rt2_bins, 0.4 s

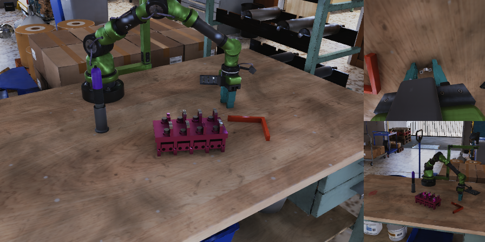R 334 378 14, 0 -1 -100, -98 21 0, 40. Camera 1270 -463 631, -72 49 -49, 55 84 2

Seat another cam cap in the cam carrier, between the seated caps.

0 128 128 128 128 128 128 168
